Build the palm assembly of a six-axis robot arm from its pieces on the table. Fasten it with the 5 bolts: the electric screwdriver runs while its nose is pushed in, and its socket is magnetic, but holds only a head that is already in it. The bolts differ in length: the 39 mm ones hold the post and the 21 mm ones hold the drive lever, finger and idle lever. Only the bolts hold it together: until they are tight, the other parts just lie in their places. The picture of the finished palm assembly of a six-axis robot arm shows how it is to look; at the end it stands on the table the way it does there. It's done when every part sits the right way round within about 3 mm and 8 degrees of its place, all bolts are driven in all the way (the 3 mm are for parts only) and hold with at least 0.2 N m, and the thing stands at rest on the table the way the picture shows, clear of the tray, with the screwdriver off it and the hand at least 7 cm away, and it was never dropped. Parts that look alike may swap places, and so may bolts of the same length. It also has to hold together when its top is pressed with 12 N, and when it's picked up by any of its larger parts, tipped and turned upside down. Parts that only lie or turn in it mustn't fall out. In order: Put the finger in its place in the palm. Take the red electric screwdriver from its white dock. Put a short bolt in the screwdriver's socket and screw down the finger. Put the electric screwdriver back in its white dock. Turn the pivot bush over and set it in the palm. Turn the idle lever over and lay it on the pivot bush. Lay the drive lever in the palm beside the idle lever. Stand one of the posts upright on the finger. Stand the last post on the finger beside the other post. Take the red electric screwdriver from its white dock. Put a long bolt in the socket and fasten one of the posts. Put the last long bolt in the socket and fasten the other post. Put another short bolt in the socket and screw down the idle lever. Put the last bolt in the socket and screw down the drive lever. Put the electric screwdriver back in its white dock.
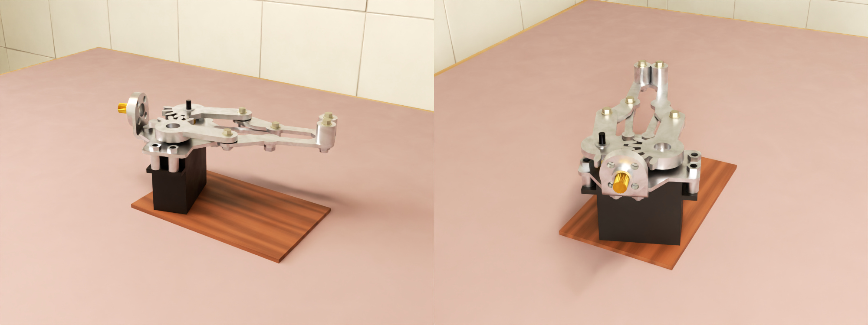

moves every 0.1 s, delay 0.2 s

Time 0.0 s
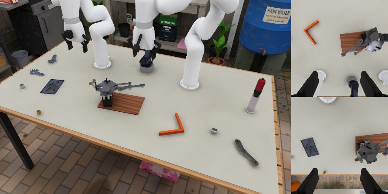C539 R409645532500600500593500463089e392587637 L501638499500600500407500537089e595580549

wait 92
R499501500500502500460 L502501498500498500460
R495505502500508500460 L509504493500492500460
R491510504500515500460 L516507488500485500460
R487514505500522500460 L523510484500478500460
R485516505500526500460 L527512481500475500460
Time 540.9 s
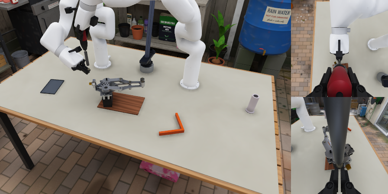C539 R420670518579553469463500407005e419577611 L423618517466593513536500593037e545586534

L502504500
L501505500
L500506500
R500499500 L501504500
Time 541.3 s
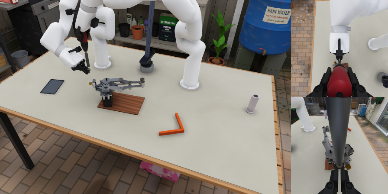C539 R420670518579553469463500407005e419577611 L424620517466593513536500593037e546585535

L501503501
L500502500
hold
L500502500
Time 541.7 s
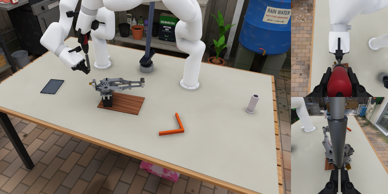C539 R420670518579553469463500407005e419577611 L424622517466593513536500593037e547585535

L500503500
L500499500
hold
hold
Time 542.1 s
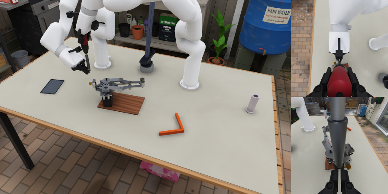C539 R421670518579553469464500407005e419577611 L424623517466593514536500593037e547585535

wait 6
L500500500
L499501500
L499503500
L500505500
L500505499
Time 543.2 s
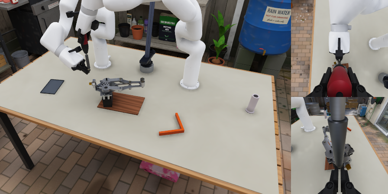C539 R420670518579553469463500407005e419577611 L423623517466593513536500593037e546585535

L501505499
L501505499500499500500
L501505500
hold
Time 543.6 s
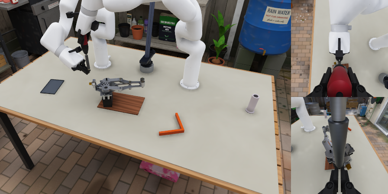C539 R421670518579553469463500407005e419577611 L424623517465593514536500593037e547585535

L500504500
hold
hold
hold
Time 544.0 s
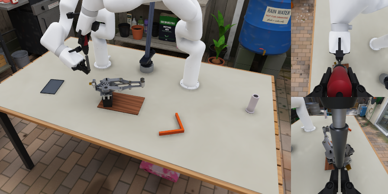C539 R421670518579553469464500407005e419577611 L423624517465593513536500593037e547585535

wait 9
L500500500
R499499500500500500514 L501498500
R499499500500500500512 L500498499
hold
L500498500
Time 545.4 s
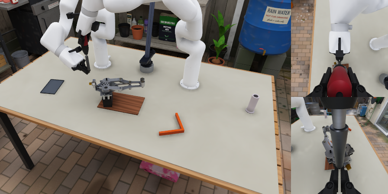C539 R421670518579553469464500407005e419577612 L424624517465593513536501593037e547585536

R498500502
R492495504
R484489506 L499496501
R478486508 L499494500
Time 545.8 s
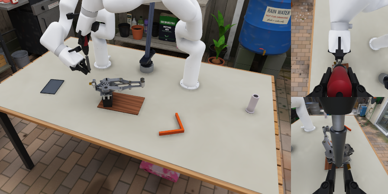C539 R420669518579553469464500407018e419577612 L424624517466593513536500593037e547585535

R478487510 L500492499
R484490507 L500494499
R491493504 L500497500
R497497502
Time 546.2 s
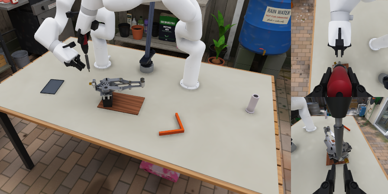C539 R411664522579553469463500407018e419577614 L423622516465593513536500593037e546585535

hold
L500498500
hold
hold
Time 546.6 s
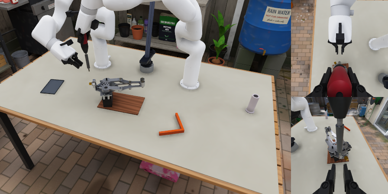C539 R409662522579553469463500407018e419577614 L423622517465593513536500593037e546585535

hold
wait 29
R497498501 L504500499
R487494505 L515502495
R476488509 L527505489
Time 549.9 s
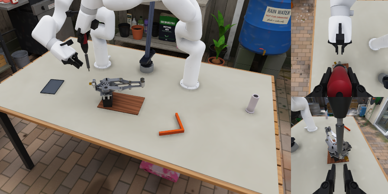C539 R409662523579553469464500407018e419577614 L424622517466593513536500593037e547585535

R467484513 L538508485500500500500
R468484513 L545511484
R477488510 L549510482
R489494505 L550510479500501499500
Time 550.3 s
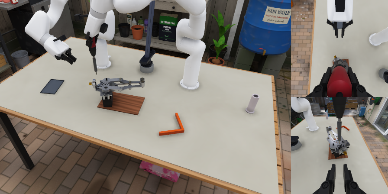C539 R397656528579553469463500407018e417577613 L439626511465593513536500593037e560579543

L549510479
R499500500 L545510482
L535513487
L524515490
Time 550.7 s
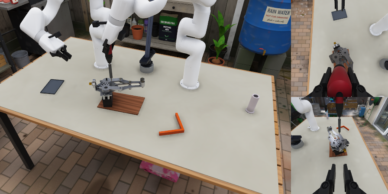C539 R394654529579553469463500407018e416577612 L460630503465593513537500593037e570577555

L513511495
L504503497
L500500499
hold
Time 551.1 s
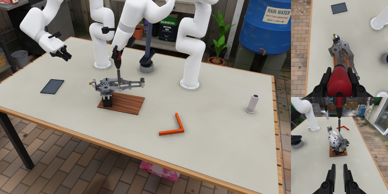C539 R394654529579553469464500407018e416577612 L467635500466593513537500593037e572577558

L500499500
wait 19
L501501500
L502503500
L502505500
